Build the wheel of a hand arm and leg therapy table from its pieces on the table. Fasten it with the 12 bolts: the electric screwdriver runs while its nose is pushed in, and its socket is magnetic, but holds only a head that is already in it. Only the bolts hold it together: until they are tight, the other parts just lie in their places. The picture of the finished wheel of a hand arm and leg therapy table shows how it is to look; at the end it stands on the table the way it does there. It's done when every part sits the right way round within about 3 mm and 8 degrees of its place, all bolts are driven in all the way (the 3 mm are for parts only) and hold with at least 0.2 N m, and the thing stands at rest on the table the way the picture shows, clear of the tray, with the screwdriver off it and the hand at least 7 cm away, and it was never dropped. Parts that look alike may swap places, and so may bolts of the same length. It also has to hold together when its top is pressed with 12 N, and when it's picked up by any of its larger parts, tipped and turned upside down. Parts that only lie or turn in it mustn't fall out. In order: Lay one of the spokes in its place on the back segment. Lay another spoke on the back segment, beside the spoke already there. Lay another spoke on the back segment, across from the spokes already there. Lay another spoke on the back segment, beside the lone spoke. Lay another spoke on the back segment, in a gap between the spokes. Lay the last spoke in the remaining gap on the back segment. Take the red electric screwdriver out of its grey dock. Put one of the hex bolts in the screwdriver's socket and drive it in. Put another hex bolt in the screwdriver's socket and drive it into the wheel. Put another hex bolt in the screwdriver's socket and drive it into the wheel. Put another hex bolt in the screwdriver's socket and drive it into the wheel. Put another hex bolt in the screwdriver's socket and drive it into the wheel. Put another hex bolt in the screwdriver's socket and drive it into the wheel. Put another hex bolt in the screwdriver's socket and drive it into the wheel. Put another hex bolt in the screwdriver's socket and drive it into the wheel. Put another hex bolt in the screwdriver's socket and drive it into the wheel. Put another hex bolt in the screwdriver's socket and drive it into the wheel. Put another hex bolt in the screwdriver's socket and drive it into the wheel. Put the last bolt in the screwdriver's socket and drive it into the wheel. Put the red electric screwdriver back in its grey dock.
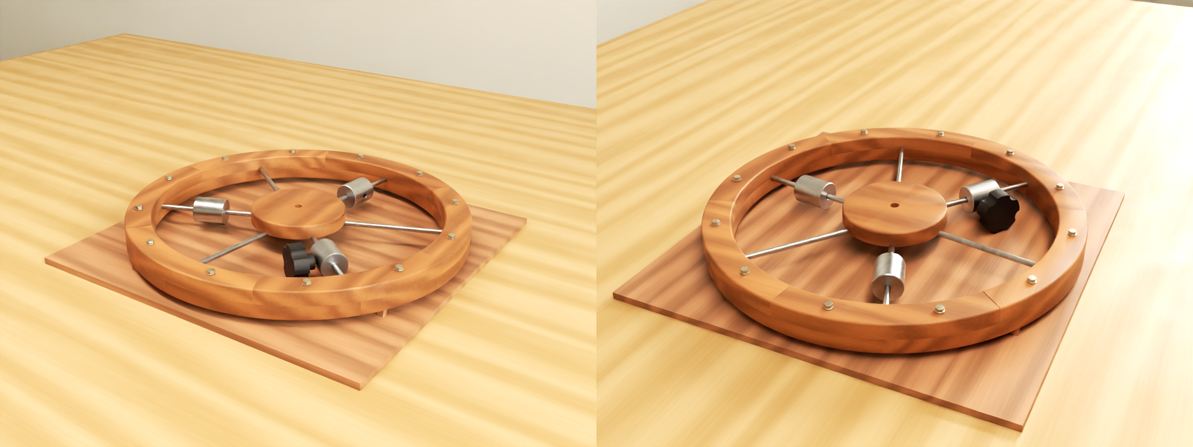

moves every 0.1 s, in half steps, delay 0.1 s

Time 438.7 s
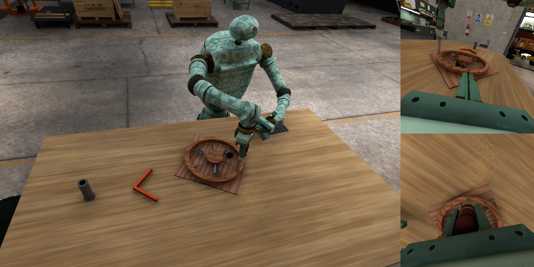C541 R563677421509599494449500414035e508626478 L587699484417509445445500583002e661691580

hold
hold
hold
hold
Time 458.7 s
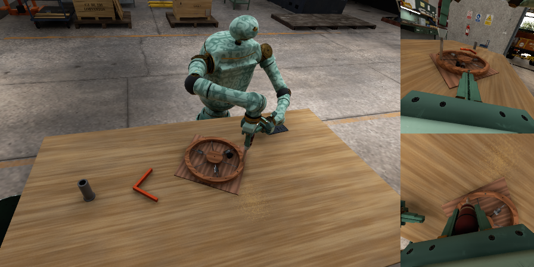C541 R572676437509599495449501414035e505625478 L587699483417509445445500583002e661691580

R498506501
R498508501
R499510503
hold
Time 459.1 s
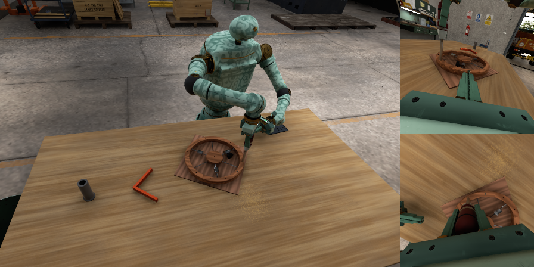C541 R571677437510599495449500414035e504625478 L587699484417509445445500583002e661691580

hold
hold
R500506500
hold
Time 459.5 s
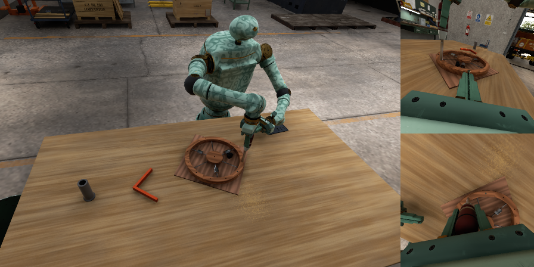C541 R571677438509599495449501414035e504625478 L587699483417509445445500583002e661691580

hold
R500498500500498500500
R503492501500496500500
R503488501499494498500
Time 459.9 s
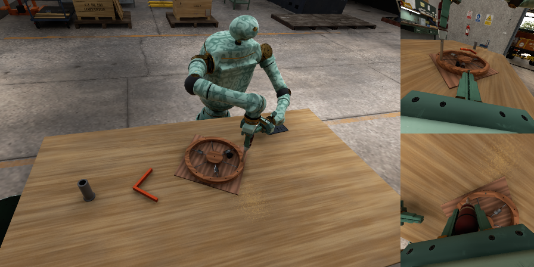C541 R571677437509600495450501414035e505625478 L587699483417509445445500583002e661691580

R501480502
hold
hold
hold
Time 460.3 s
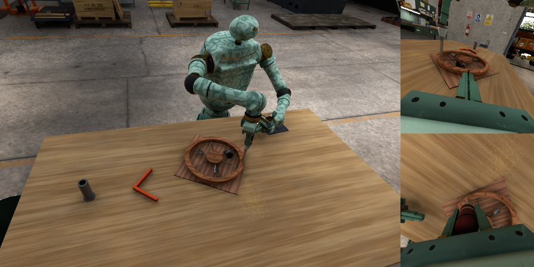C541 R572675438510599495452501412035e504624478 L587699483417509445445500583002e661691580

R498496501
hold
hold
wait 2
R495490504498502501500
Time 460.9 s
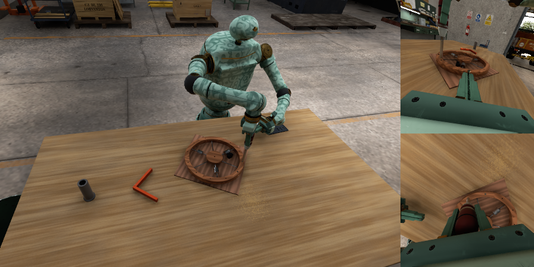C541 R571675437510599495452501412035e504624478 L587699483417509445445500583002e661691580

R493484508498506501500
R493486508500506500500
R497494503
hold
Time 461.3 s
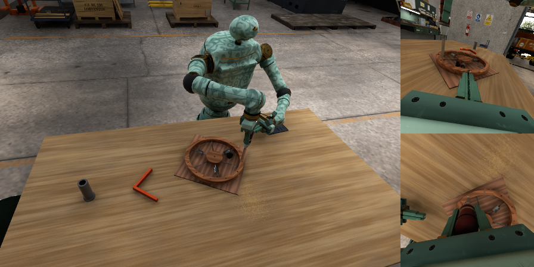C541 R570673438509599495449500414035e503623478 L587699483417509445445500583002e661691580

hold
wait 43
R500498500
R504502498
R505506498
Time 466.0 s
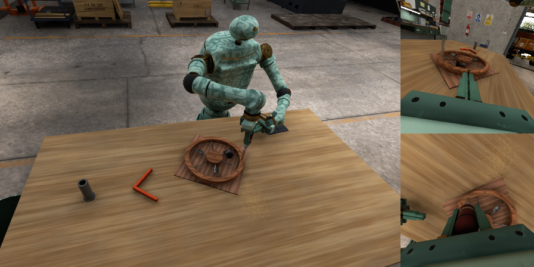C541 R570673438509599495449500414035e504623478 L587699483417509445445500583002e661691580

R505506498
R502504499
R500502500
R498502501
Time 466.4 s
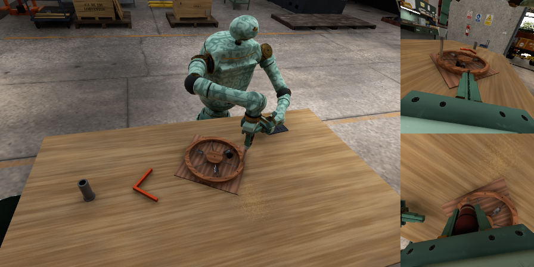C541 R572675437509599495449500414035e504624478 L587699483417509445445500583002e661691580

R498504501
R498506501
R500506500
R500510500
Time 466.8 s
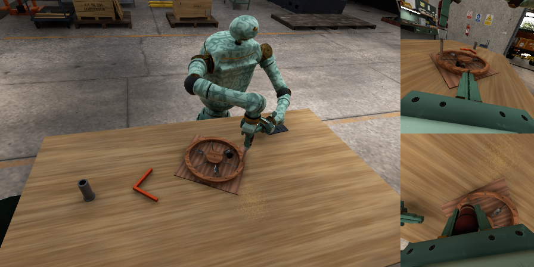C541 R571676437510599495449500414035e504625478 L587699483417509445445500583002e661691580

R501512502
hold
R498508501
hold
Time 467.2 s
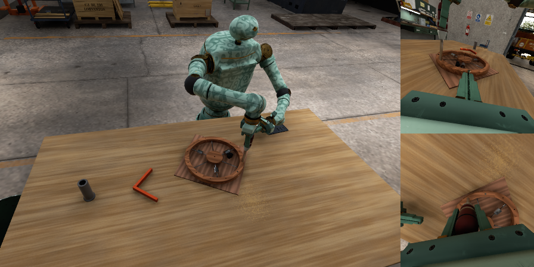C541 R571677437509599495449500414035e505625478 L587699484417509445445500583002e661691580

hold
hold
hold
R502500499500500500500
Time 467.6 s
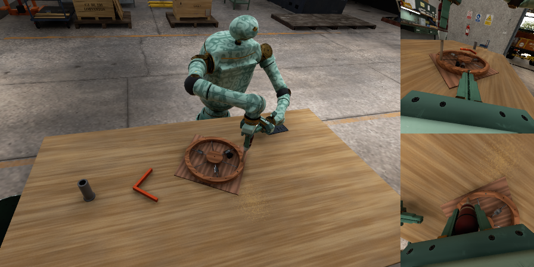C541 R571677438509599495450501414035e504625478 L587699484417509445445500583002e661691580

R500494500500498500500
R500490500497496499500
R500486500497496499500
R500484500
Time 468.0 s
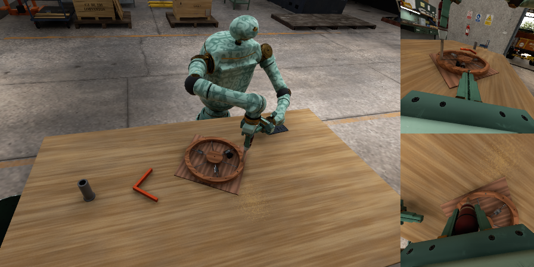C541 R571677437509599496451501413035e505625478 L587699483417509445445500583002e661691580

hold
R499496503500498500500
hold
hold
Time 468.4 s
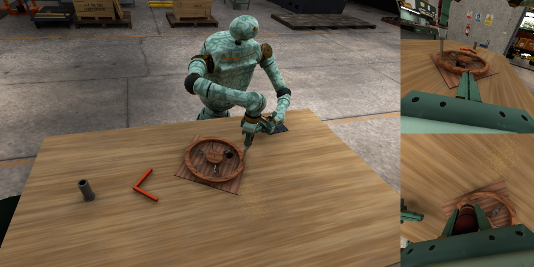C541 R571675437509599495452500412035e504624478 L587699483417509445445500583002e661691580

hold
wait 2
R499492498
R496482495
R488478483500502500500
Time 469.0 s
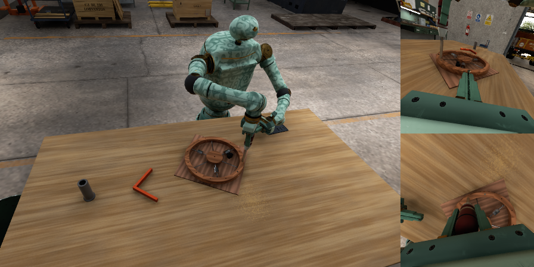C541 R571674437509599495452500412035e505624478 L587699483417509445445500583002e661691580

R477482464500504500500
R471490450500504500500
R467498442500504500500
R471504450
